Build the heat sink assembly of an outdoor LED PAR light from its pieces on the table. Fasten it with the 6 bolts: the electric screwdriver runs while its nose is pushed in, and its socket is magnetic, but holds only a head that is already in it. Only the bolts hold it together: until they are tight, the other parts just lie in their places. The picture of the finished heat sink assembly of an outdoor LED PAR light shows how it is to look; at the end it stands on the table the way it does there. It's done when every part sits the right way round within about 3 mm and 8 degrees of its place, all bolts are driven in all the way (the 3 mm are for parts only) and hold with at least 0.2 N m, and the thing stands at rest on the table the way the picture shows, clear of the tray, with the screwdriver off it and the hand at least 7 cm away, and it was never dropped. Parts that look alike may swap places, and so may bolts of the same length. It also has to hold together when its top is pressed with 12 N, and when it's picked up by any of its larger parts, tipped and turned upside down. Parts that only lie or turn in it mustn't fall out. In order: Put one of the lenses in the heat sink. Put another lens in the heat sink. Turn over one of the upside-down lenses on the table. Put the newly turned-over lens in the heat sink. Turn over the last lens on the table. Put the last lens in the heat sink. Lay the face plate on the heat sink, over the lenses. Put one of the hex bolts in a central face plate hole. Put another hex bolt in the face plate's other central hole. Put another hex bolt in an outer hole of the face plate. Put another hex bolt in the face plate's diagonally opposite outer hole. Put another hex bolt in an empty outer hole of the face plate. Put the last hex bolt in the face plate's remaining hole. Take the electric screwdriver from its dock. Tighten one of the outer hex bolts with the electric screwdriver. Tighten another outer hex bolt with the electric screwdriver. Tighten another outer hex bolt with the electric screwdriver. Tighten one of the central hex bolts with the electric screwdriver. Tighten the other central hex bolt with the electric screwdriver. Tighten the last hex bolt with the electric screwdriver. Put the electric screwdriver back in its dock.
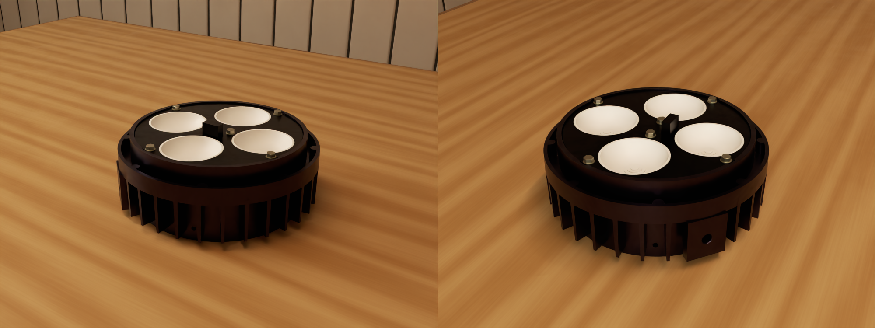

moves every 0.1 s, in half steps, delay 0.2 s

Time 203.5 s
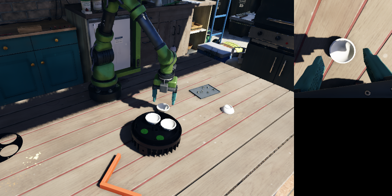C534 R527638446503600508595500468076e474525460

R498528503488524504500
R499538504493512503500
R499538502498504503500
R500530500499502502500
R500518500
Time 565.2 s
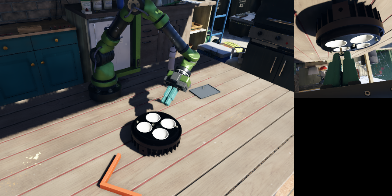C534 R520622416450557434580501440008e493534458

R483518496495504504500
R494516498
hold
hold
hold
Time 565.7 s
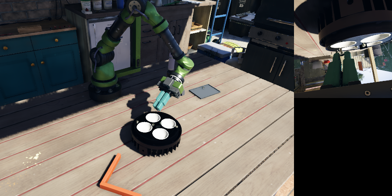C534 R516625415447553434579501438008e495536456

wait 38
R499502497497500501500
R498504492493500503500
R500504490491500503500
R501504496489500505500
R502506501490500508500
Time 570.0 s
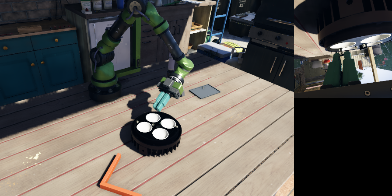C534 R516626414447550432579500438008e497537456

R502506501489500509500
R502506501489500509500
R502504501
R500504500
R500504500499500502500
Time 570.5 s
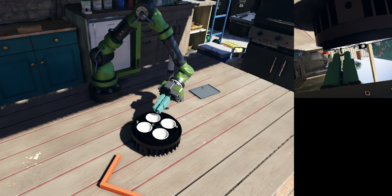C534 R516627414443539428579499438008e502542457

R498504499
R498504496
R496504495500500500500
R495504497495500504500
R498506499490500508500
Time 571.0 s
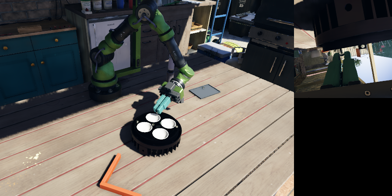C534 R516627414443538427579499438008e503542457

R501504503489500509500
R502504504489500509500
R502506504489500509500
R502508504492500509500
R498498499502500497500
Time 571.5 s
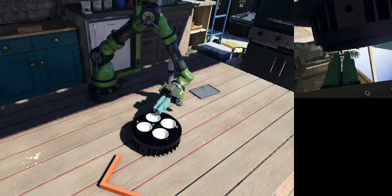C534 R516627414440526424578498438008e509547460

hold
hold
hold
hold
hold
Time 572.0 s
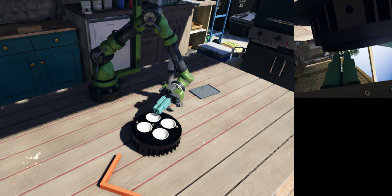C534 R516627414441526424579498438008e508547460

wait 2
R498500499
R498498499
R498494499
R498492499505500496500
R498496499514500490500
R499496497520500485500
R499496497523500484500
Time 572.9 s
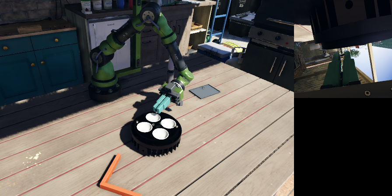C534 R516626414442532425579498438008e505544459

R500496500522500486500
R500496500520500485500
R500498500514500490500
R500500500505500496500
hold
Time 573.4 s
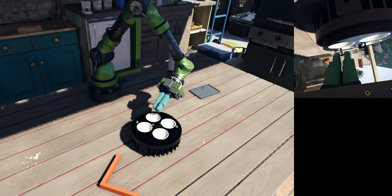C534 R516625414448553433578500438008e495536456

hold
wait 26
R502500501498500503500
R505504503494500505500
R505506503493500507500
R502506501492500509500
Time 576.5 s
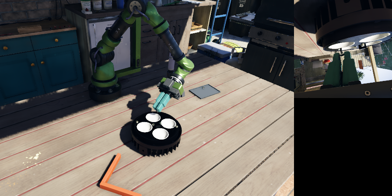C534 R516626414446549432578500438008e497537457

R502506501490500508500
R502506501487500508500
R501504503490500508500
R500504500
R498506499
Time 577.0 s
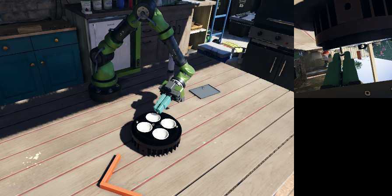C534 R517627414443539428578500438008e503542458

R498506499500500500500
hold
R498506496499500502500
R496506495498500503500
R500500500500500500500
